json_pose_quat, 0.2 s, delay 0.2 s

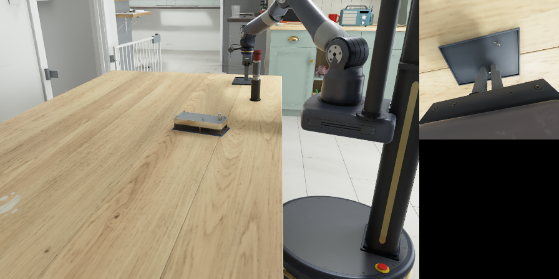R 571 -329 20, 0 0 -100, 39 -92 0, 11. Base. Camera -123 1369 429, 44 -82 -38, -88 -47 0
{"arm": {"position": [0.571, -0.329, 0.020], "rotation": [0.001, -0.980, -0.200, 0.001], "gripper": 0.011}, "base": [0.000, 0.000, 0.000]}

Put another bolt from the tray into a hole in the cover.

{"arm": {"position": [0.571, -0.328, 0.017]}}
